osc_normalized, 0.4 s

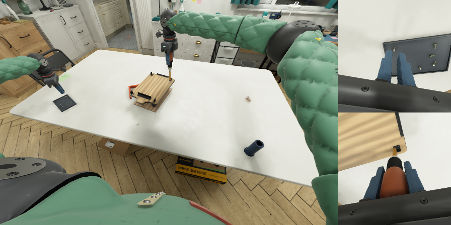R 851 199 227, -1 -3 -100, 97 -26 0, 34. L 594 892 56, -1 0 -100, -73 -69 0, 11. Camera 138 28 601, 63 15 -76, 24 -97 0

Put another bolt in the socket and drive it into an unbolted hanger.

[0.018, 0.013, -0.004, 0.000, 0.000, 0.000, 1.00, 0.000, 0.000, 0.000, 0.000, 0.000, 0.000, 0.81]
